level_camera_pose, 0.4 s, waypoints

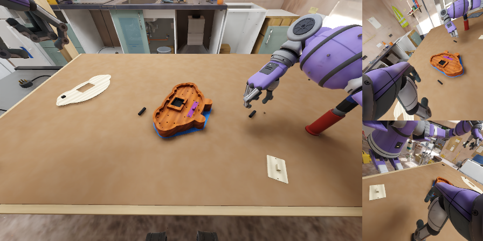R 262 297 317, 7 98 -18, -93 0 -36, 33, tips 15 14 109, 16 80 110, 7 44 74, -10 40 66. L -288 111 277, 0 100 0, -64 0 -77, 29, tips 16 -16 107, 16 -78 108, 6 -44 74, -10 -40 66. Base. Head 0 50. Camera 1144, 0 77 64, 100 0 0
R566574329507598482407500464033t500500500i500500500m500500500r500500500 L428528319500600500436500423029t500500500i500500500m500500500r500500500 B500500500 E500500

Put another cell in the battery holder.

R575585338500600500428500431033 L428528319500600500436500423030
